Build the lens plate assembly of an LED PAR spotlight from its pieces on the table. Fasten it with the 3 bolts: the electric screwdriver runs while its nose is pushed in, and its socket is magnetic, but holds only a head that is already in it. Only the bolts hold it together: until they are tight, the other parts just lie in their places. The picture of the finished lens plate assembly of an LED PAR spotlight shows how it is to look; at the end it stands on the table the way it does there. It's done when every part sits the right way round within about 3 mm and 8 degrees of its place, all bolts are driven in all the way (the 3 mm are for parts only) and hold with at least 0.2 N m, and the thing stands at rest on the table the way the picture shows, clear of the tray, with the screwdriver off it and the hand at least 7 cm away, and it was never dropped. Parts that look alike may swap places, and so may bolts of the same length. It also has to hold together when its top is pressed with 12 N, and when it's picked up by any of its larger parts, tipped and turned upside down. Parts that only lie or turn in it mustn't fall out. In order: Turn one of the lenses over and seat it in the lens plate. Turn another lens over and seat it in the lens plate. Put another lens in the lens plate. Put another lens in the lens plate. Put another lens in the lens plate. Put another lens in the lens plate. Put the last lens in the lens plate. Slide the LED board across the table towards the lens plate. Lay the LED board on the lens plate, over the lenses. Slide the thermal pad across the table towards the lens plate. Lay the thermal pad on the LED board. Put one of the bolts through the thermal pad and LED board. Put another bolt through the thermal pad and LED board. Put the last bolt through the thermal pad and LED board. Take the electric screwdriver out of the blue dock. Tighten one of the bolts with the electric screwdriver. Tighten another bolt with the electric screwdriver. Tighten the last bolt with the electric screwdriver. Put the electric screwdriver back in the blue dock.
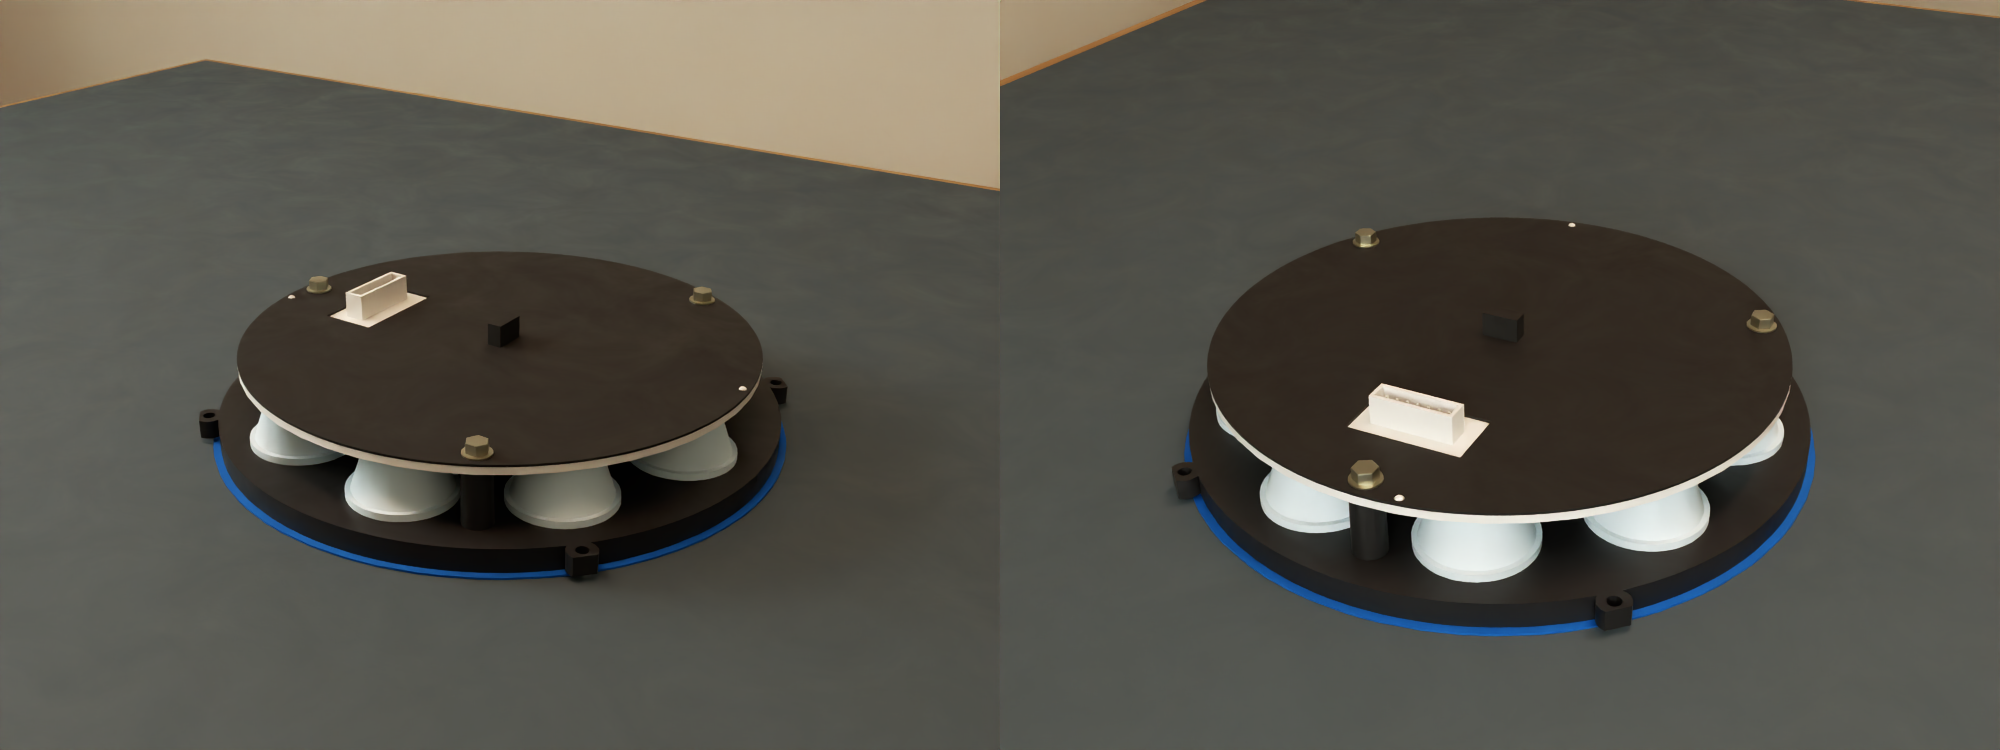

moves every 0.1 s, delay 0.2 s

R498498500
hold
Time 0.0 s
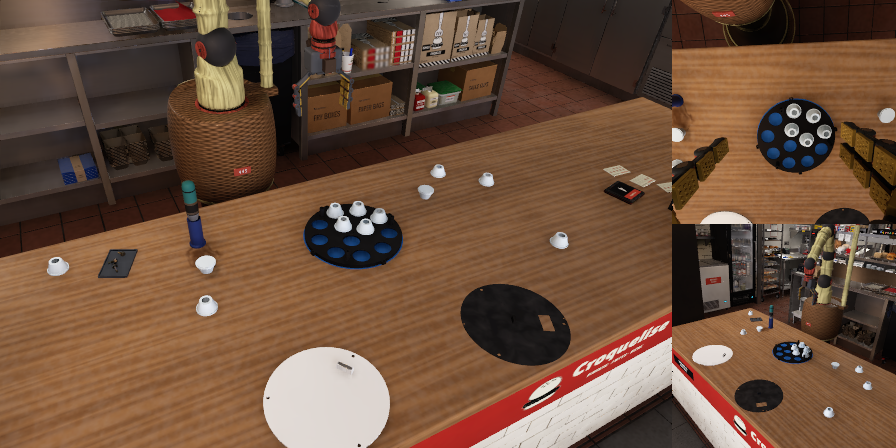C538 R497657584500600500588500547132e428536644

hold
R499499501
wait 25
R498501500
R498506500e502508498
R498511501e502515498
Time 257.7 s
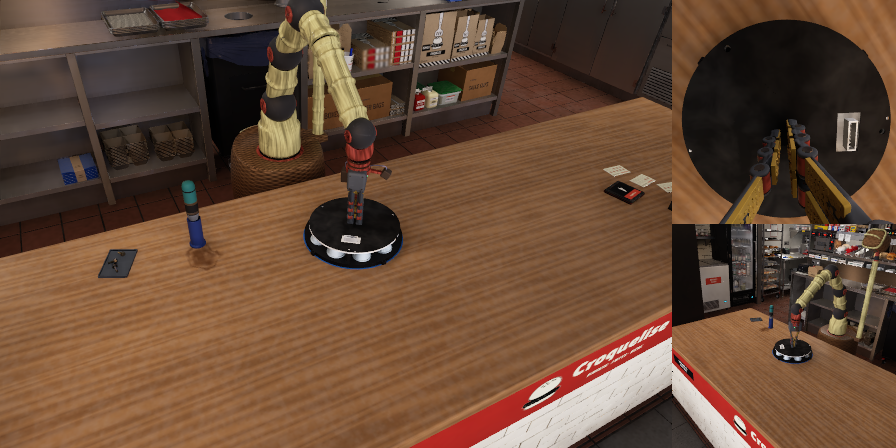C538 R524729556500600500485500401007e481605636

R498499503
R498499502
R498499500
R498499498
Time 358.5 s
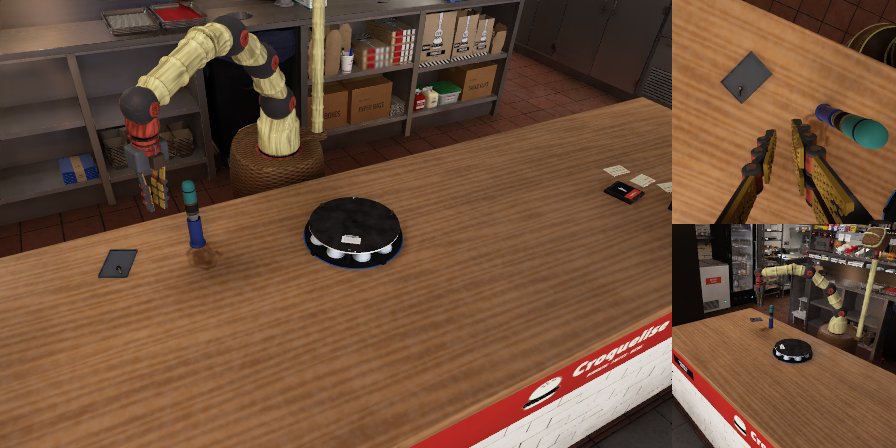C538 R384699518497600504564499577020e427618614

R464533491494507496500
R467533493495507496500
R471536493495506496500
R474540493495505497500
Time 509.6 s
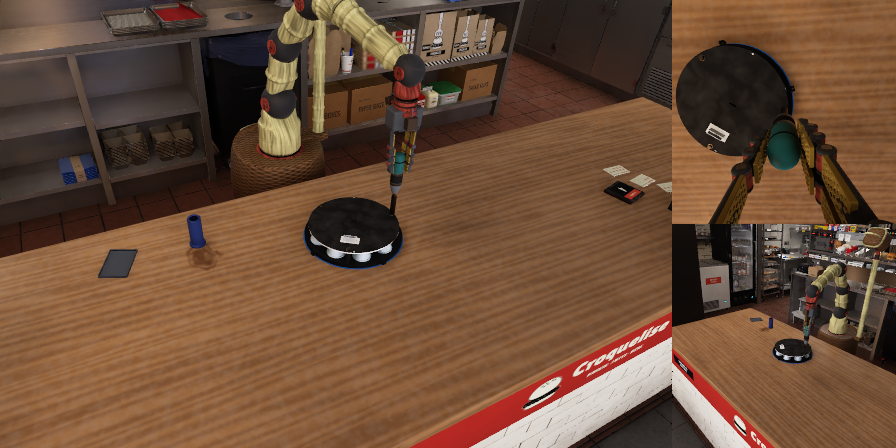C538 R553689567500600498590501544035e487599648

hold
R498501500
hold
hold
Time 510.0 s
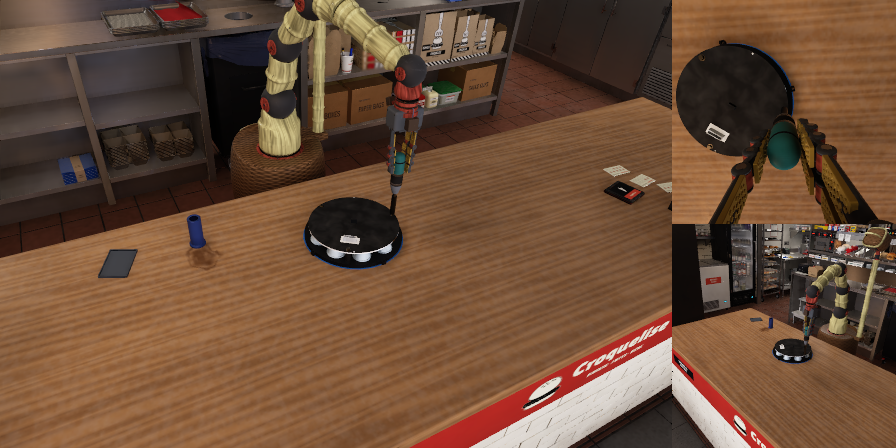C538 R553690567500600498590501544035e487599648

R499502501
hold
hold
hold
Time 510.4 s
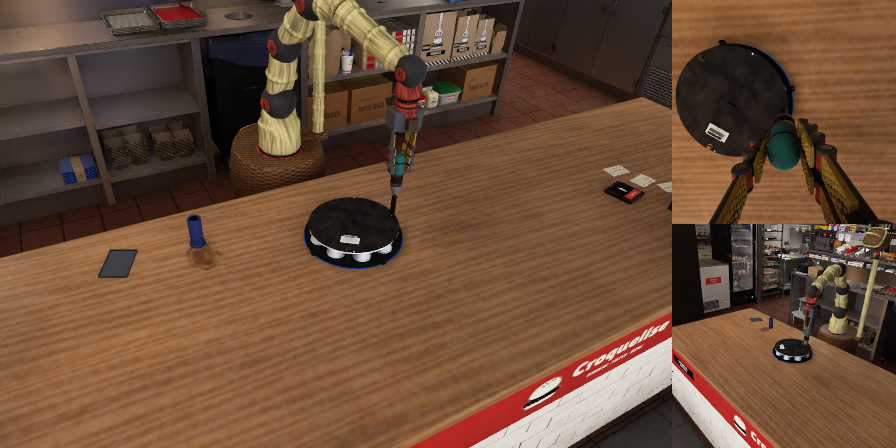C538 R553690567499600498590501544035e487599648

R498501500
R498501500
R498502500
hold
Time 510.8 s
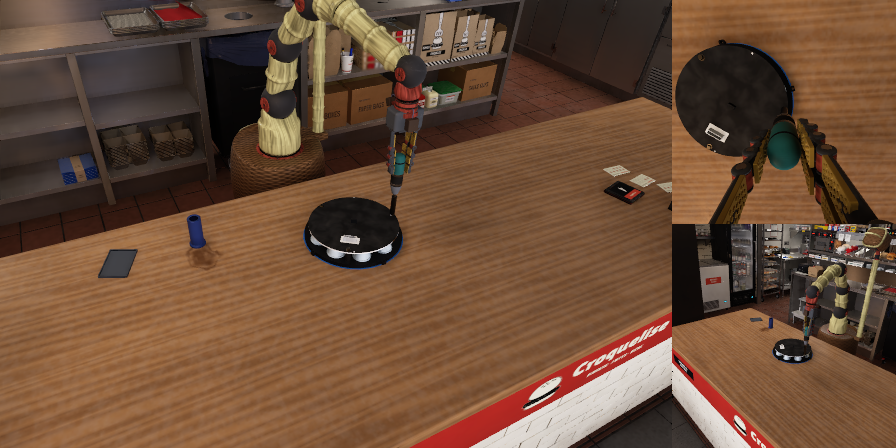C538 R553690567500600498590501544035e487599648

hold
hold
R497502500
R498502500
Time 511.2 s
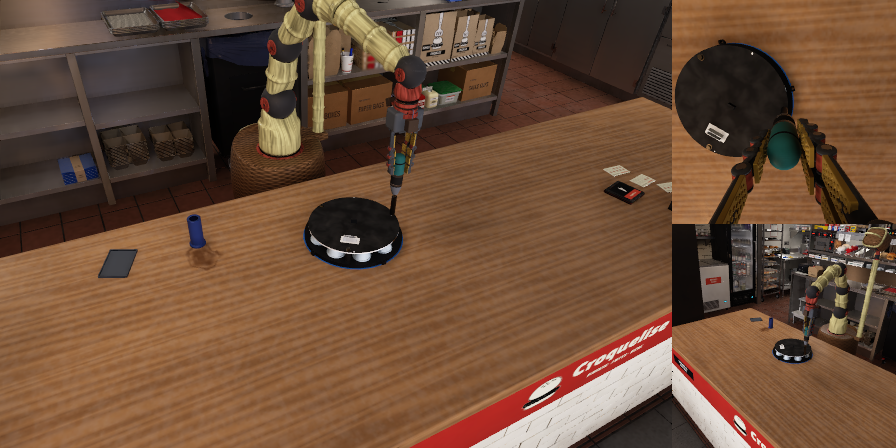C538 R553690567500600498590501544035e487600648

hold
hold
R498502500
hold
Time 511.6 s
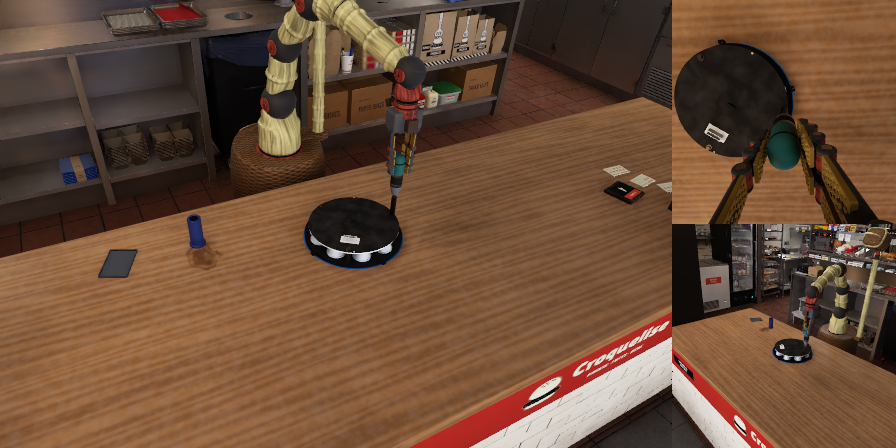C538 R553691567500600498590501544035e487600648

hold
R499502501
hold
R499502501
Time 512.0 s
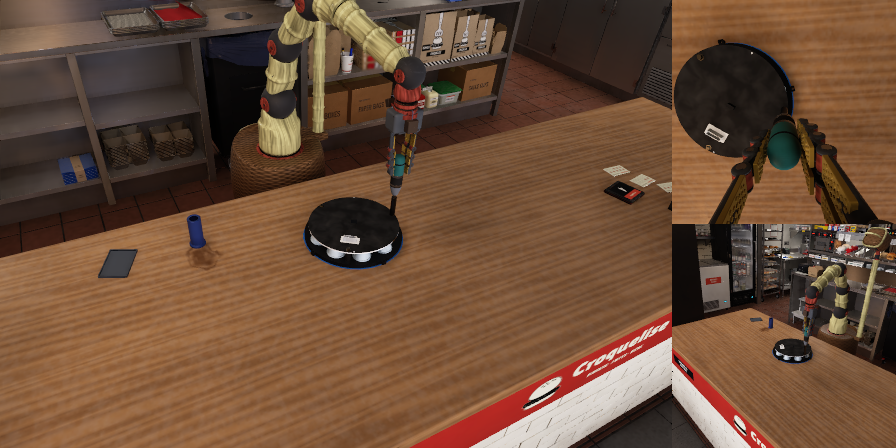C538 R553691567500600499590501544035e487600648

hold
R498502501
hold
R497502500
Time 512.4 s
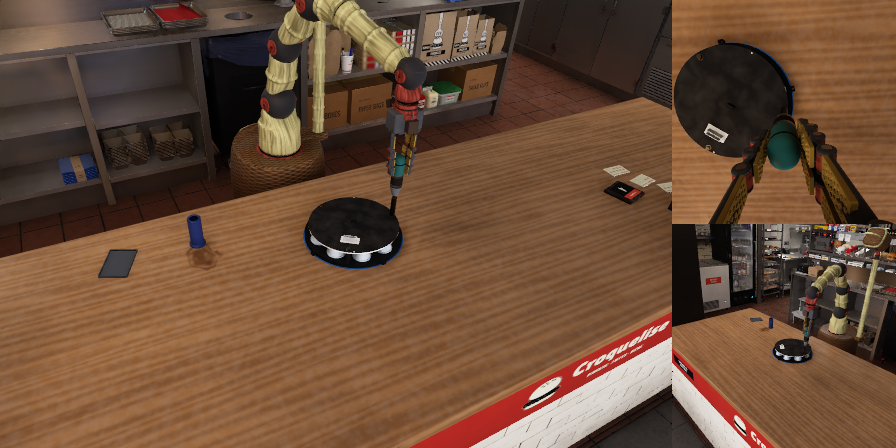C538 R553691567500600498590501544035e487600648

hold
R498502500
hold
R499502500
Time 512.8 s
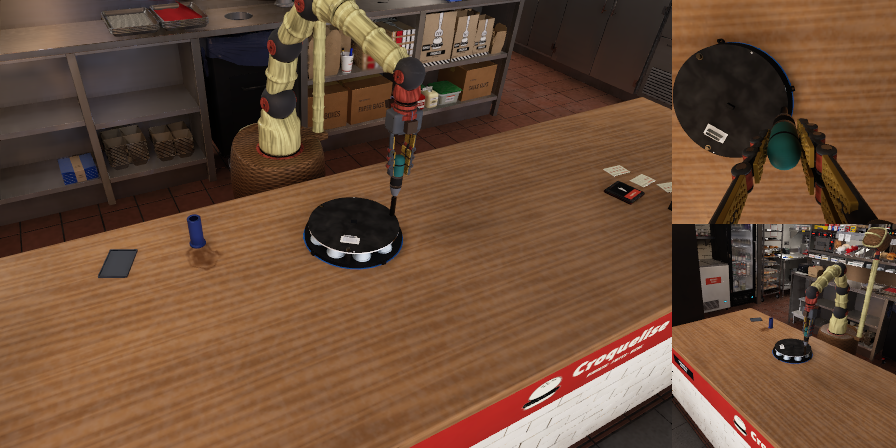C538 R553691567500600498590500544035e487600648

hold
hold
hold
R498502501
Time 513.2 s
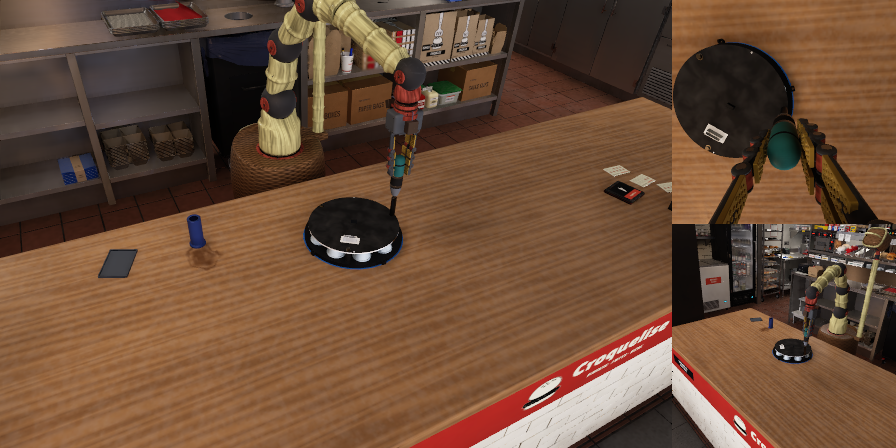C538 R553691567500600499590501544035e487600647

hold
hold
hold
hold
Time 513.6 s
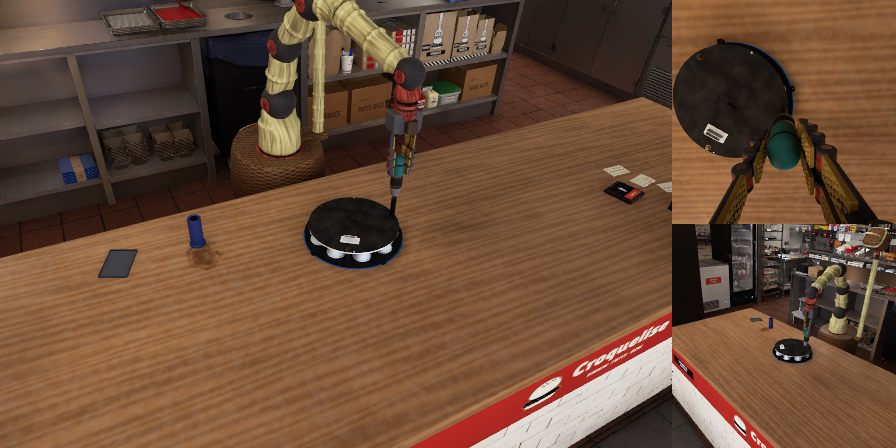C538 R553691567500600498590501544035e487600648

hold
hold
hold
hold
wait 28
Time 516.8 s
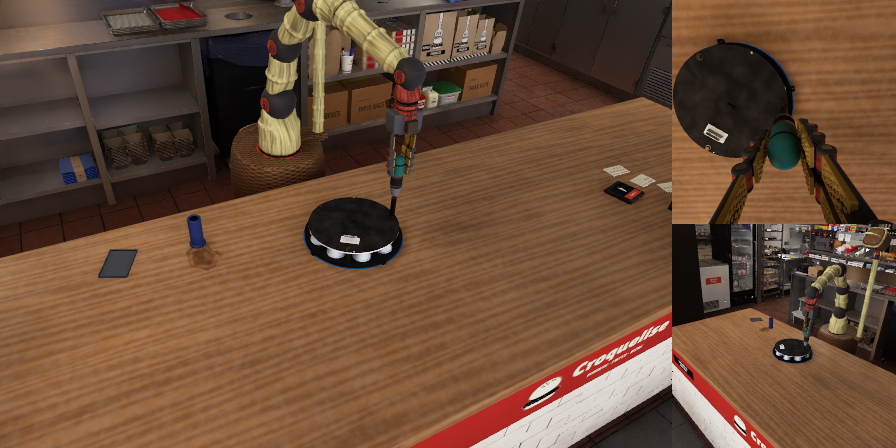C538 R553691567500600498590501544035e487600648

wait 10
R498500500
R498498500
R498495501
R498491501
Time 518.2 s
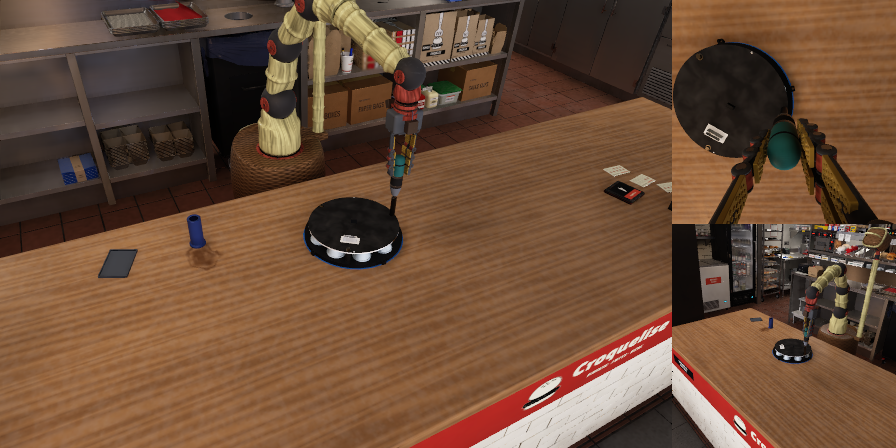C538 R553691567500600498590501544035e487600648

R496484500
R490476499
R477477498
R465482496
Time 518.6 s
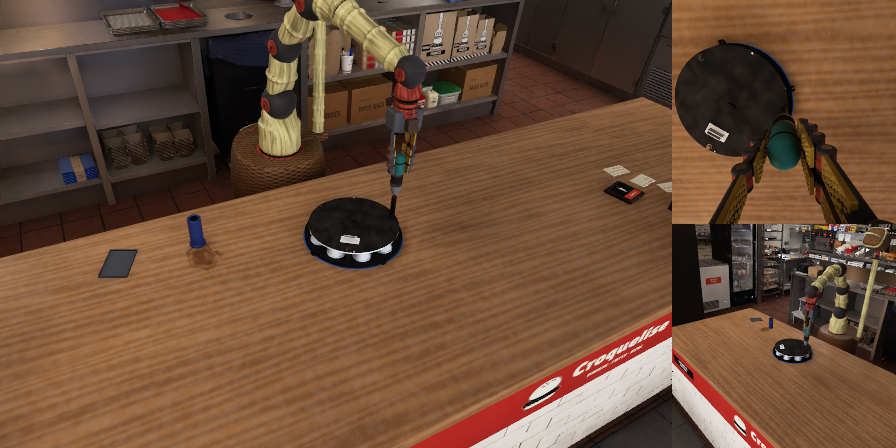C538 R553687567500600499590501544035e485598649

R454487492
R449489489
R447491490
R447492492
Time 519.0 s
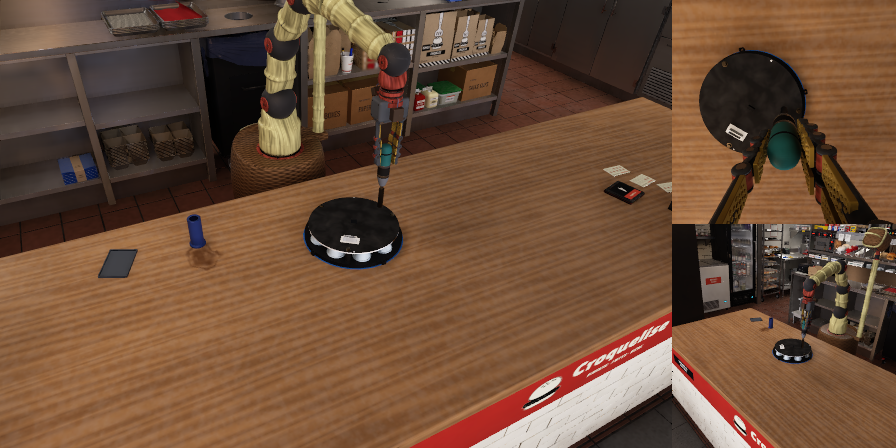C538 R537681565501600498590500544035e476595653

R447492491
R447492490500499501500
R448494489
R448495489
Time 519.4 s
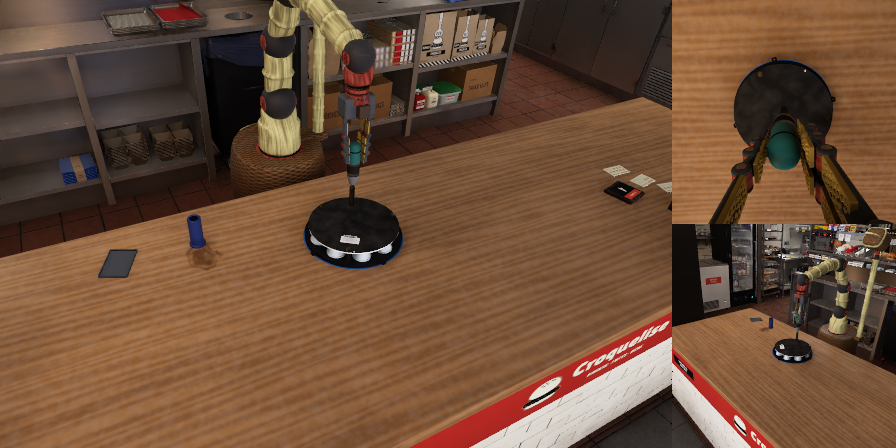C538 R515679562501600498590500544035e468592657

R447495488
R447495488
R448496488
R449496489
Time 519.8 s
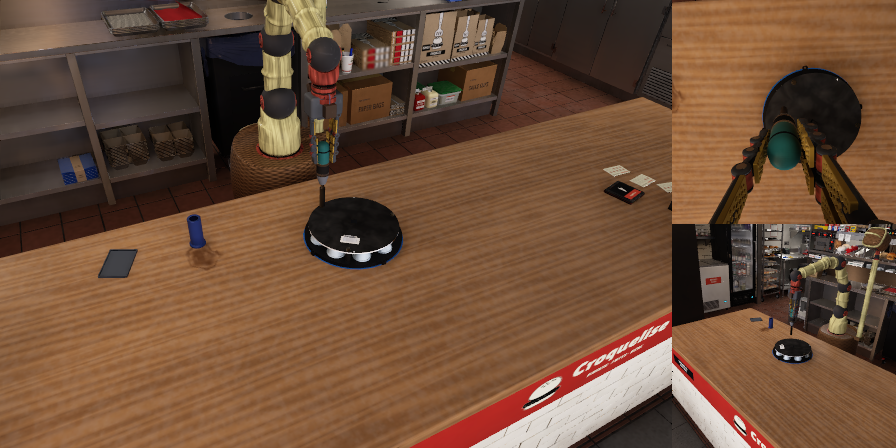C538 R493677557501600498589500545035e462591659

R447495489
R446494489
R447494489500499501500
R449495489
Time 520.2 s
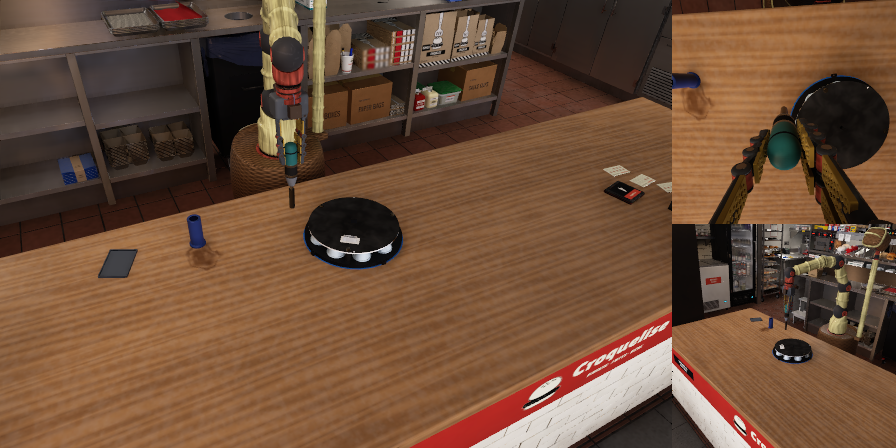C538 R471677553501600499589500545035e457591658

R449497489
R448498489
R448498490
R448497490
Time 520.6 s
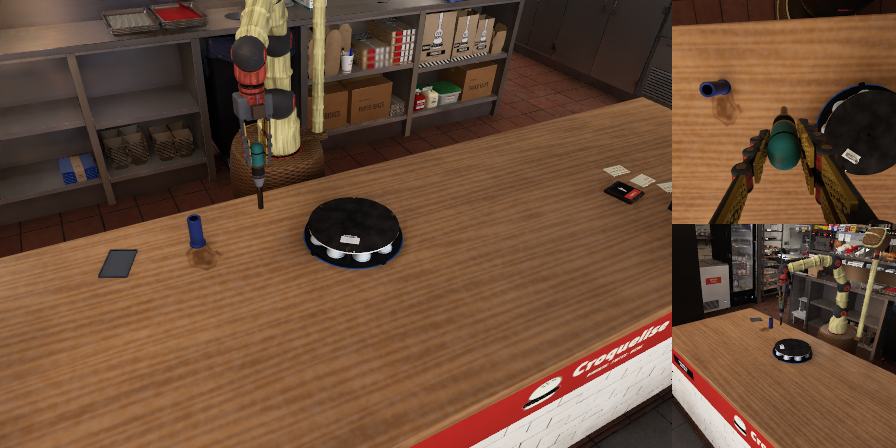C538 R449676549501600499589499546035e452592654

R447495489
R447496489
R448498489
R454499490
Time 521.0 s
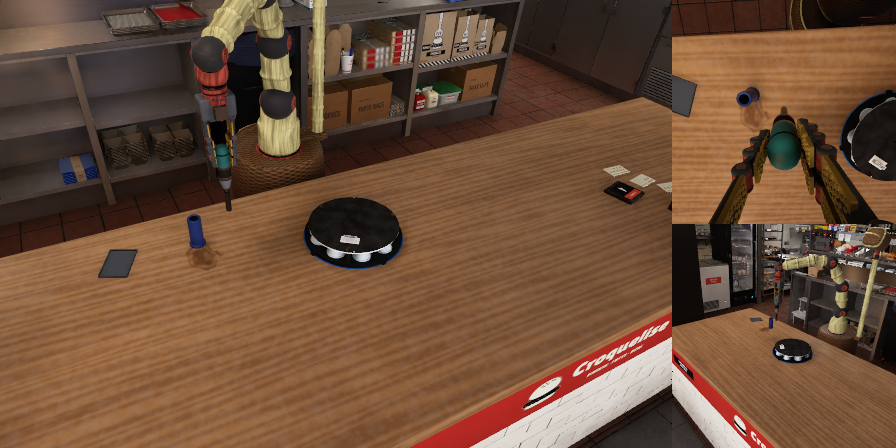C538 R426675545501600499589499546035e446594648

R466499492499499501500
R480498495
R492498499
hold
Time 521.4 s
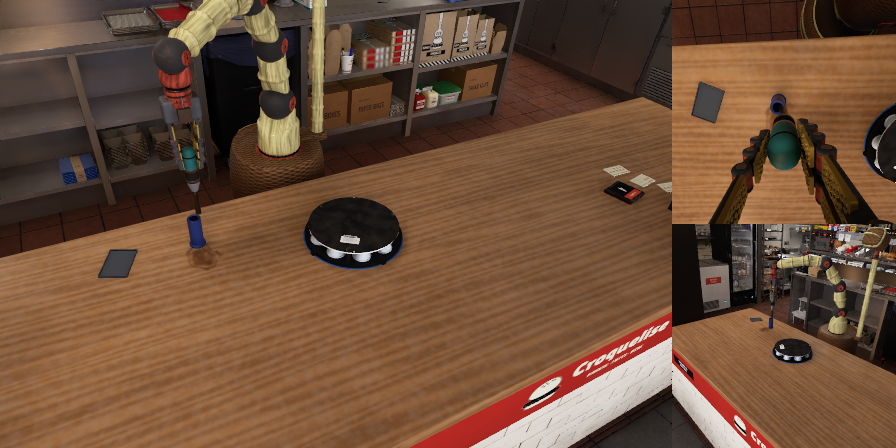C538 R407676541501600498588500547035e440597643

R501497501
hold
hold
hold
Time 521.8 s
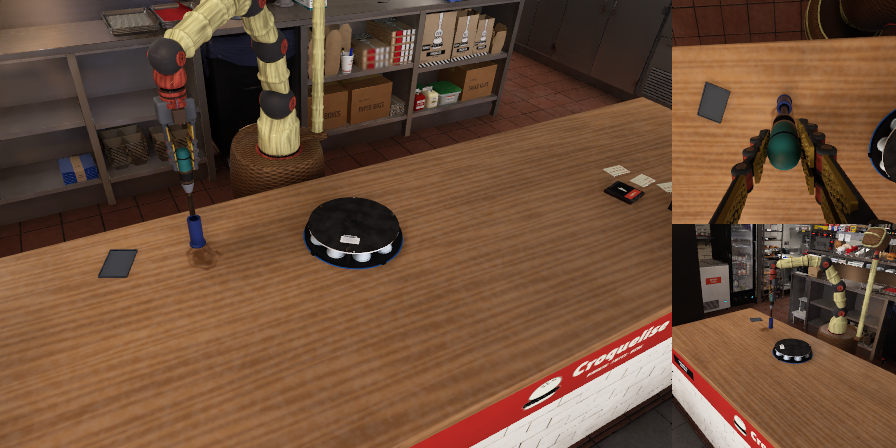C538 R407676541500600498588501547035e440597642

hold
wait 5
R501498502
R501499502
R501503502
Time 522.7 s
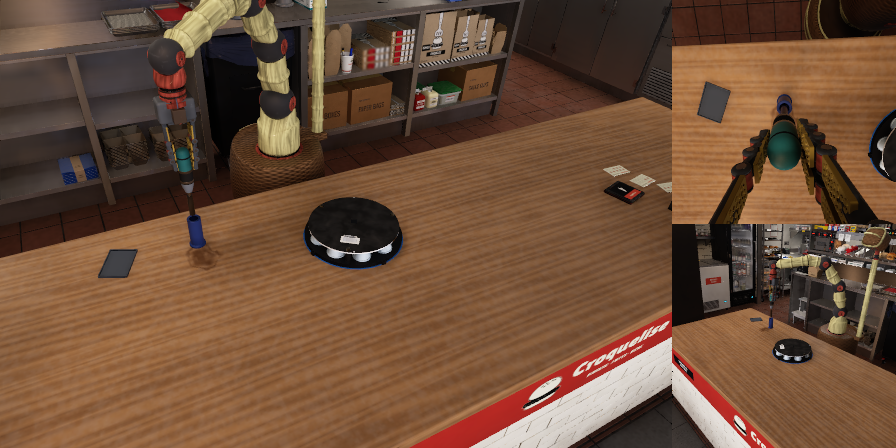C538 R407676541501600498588500547035e440597642

R501510501
R501517501
R500522502
R499524503
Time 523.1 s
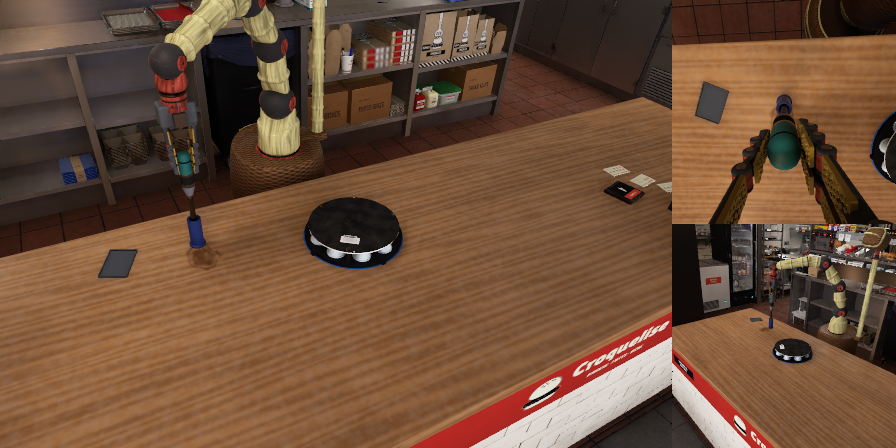C538 R407681541500600498588500547035e440597642

R500524503
R501522502
R501517501
R500512501
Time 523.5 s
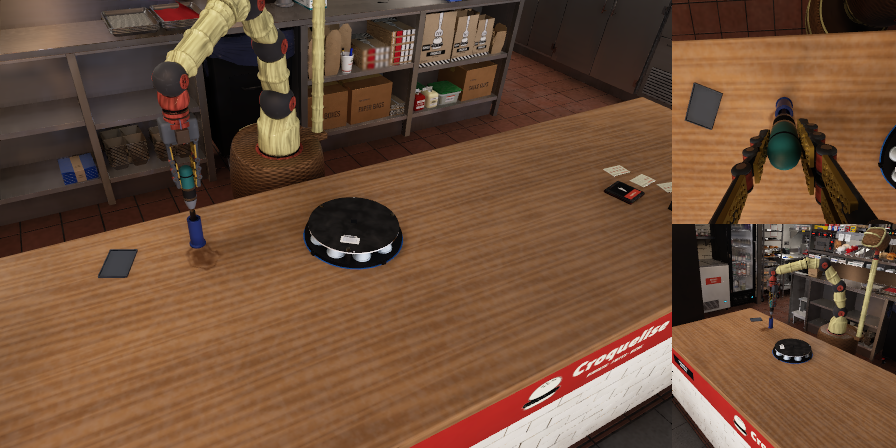C538 R407693542501600498588500547035e439599640

R500508501
R500507502
R500506502
R499505502
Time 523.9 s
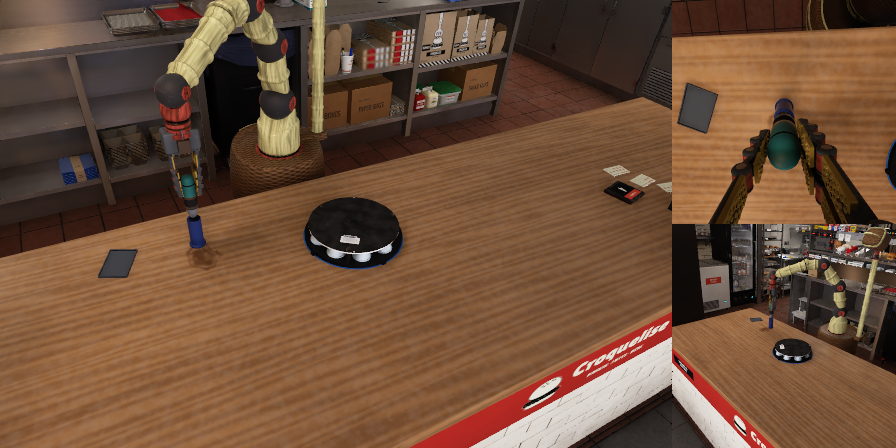C538 R407698541501600498588500547035e439600639

R500503502
R500501502
hold
hold
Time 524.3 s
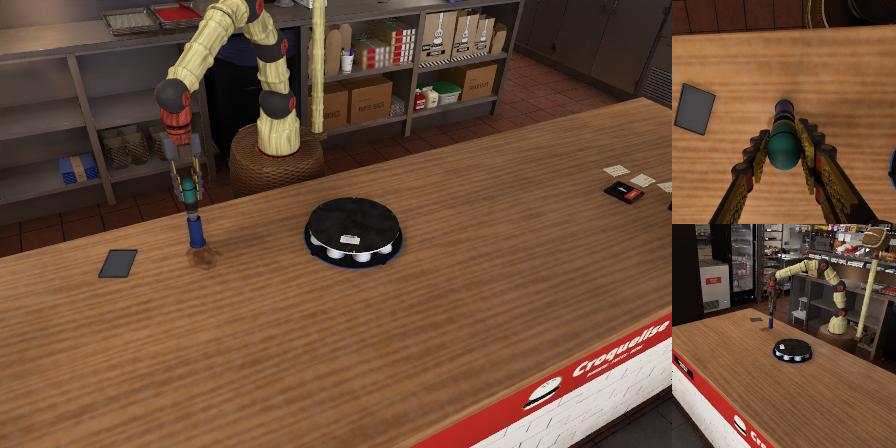C538 R407701542501600498588500547035e439600639

hold
hold
hold
R500499502501500500525
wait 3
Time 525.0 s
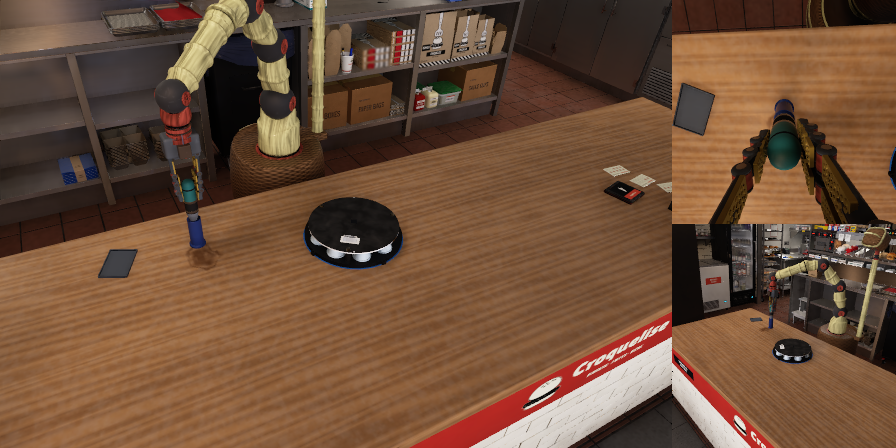C538 R407701541501600498588500547035e438601639

hold
hold
hold
hold
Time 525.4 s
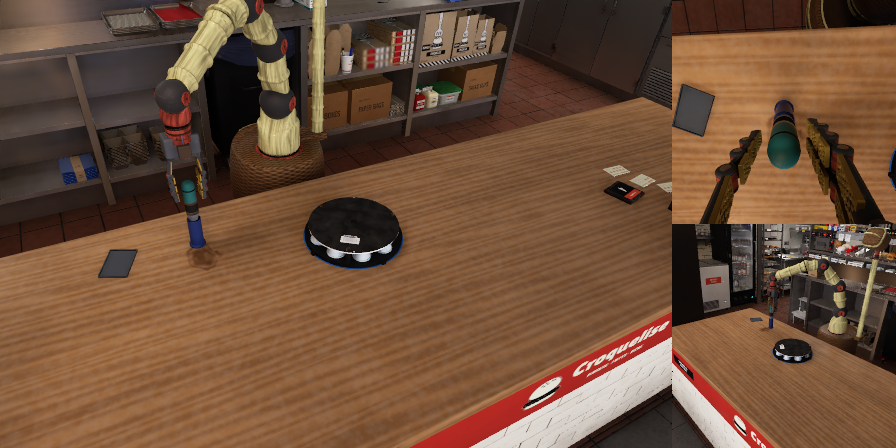C538 R407701542501600498588500547060e438601638

hold
R500495502
R500491502
R501484501
R501478500
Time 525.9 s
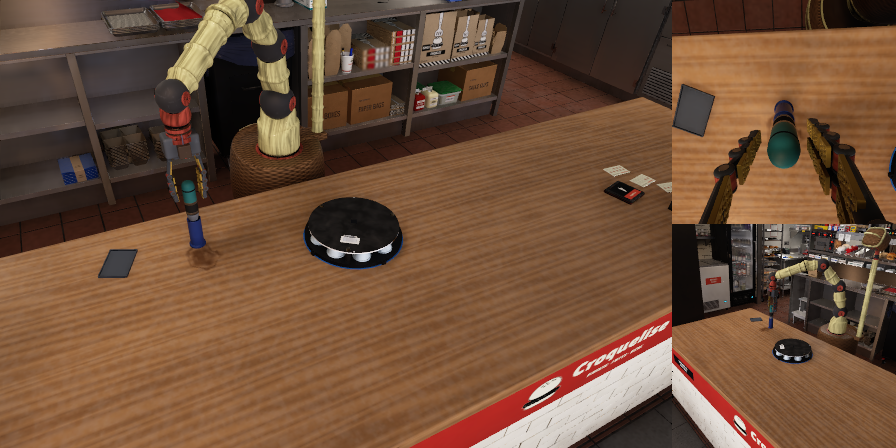C538 R407700542501600499588500547060e438600639

R501472499
R501469500
R501470501
R500474502
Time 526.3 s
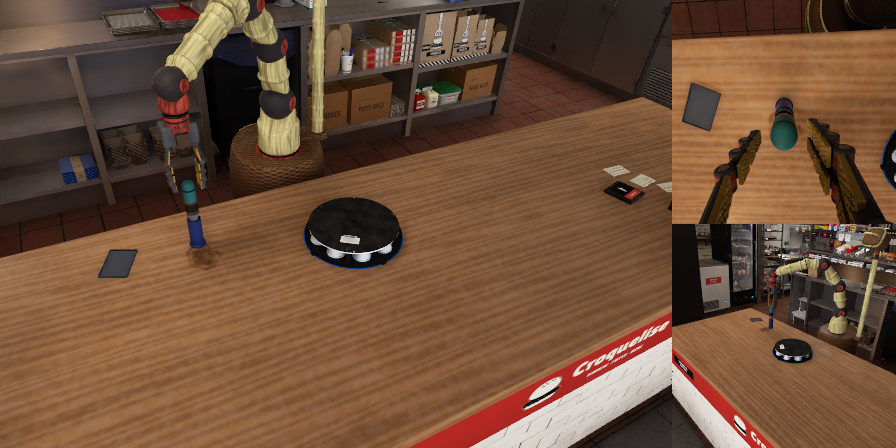C538 R407689541501600498588500547060e439599640

R500481502
R501488502
R501493502
hold
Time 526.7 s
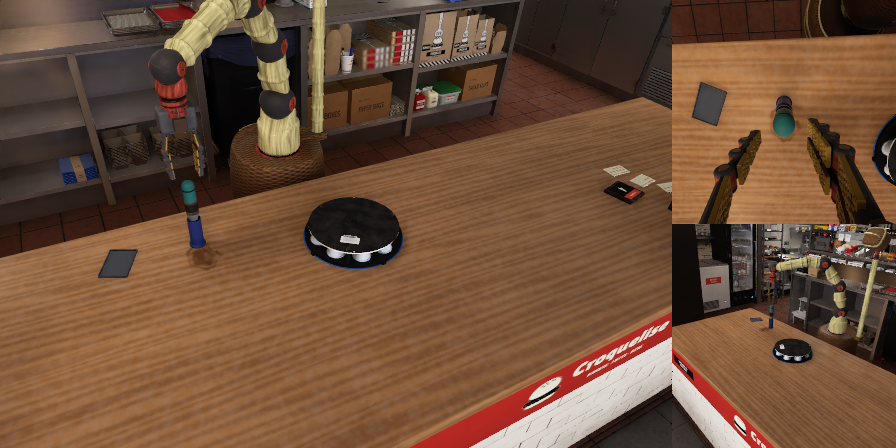C538 R407682542501600498588500547060e440598642

hold
hold
hold
hold
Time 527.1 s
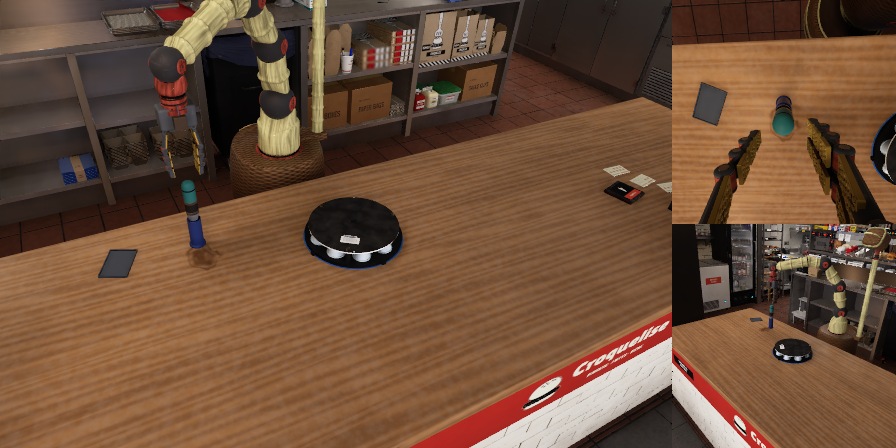C538 R407681542501600499588500547060e440597642

hold
hold
hold
hold
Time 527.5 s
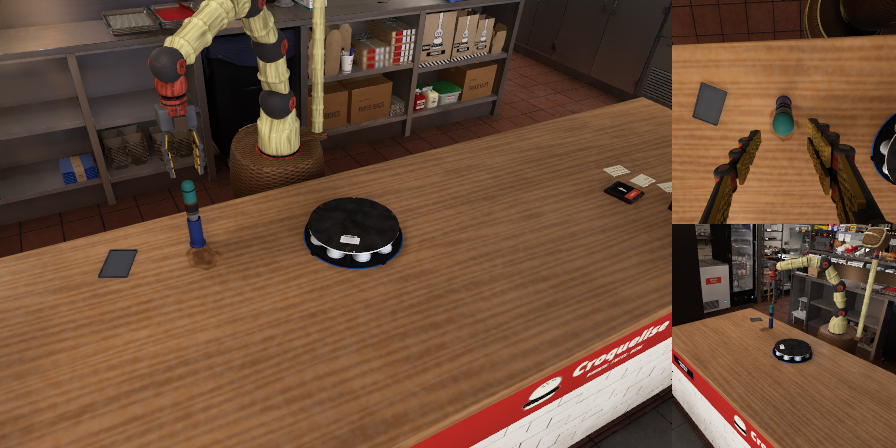C538 R407681542501600499588500547060e440597642

hold
hold
hold
hold
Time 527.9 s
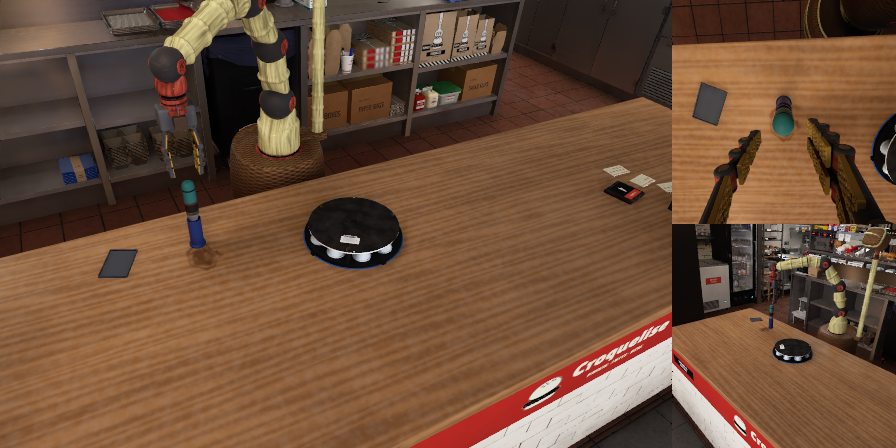C538 R407681542501600499588500547060e440597642

done
